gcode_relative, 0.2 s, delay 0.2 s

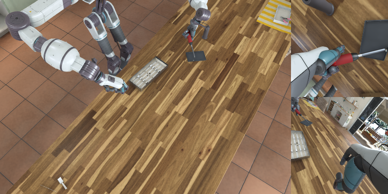R 558 -581 284, 0 0 -100, 86 51 0, 17, tips 25 32 133, 26 85 135, 9 55 93. L 576 177 101, -37 -78 -50, 24 -60 76, 0, tips 85 -117 98, 31 -41 84, 7 -42 71. Base. Camera 1125 -1093 1469, -30 42 -86, 82 58 0

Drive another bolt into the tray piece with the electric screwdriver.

T2 G91 G1 X-4.5 Y3.4 Z20.9 A0.4 B-0.4 C-5.5 S0.0
